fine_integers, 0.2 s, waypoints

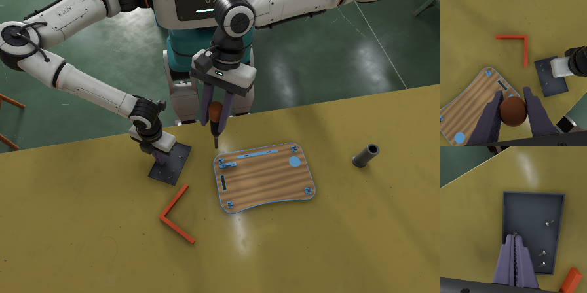R 414 -227 17, 5 -3 -100, 57 82 0, 2. L 457 -51 281, 29 -20 -94, -58 -82 0, 35. Base. Camera 806 -93 871, -43 7 -90, 16 99 0
41366,-22692,1701,9212,29387,-219,174,45704,-5064,28090,28482,-9050,5163,3461,0,0,0

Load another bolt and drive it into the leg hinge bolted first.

41451,-22190,2582,9074,29417,-201,49,45674,-5052,28204,28485,-9046,5164,2473,-2,1,2
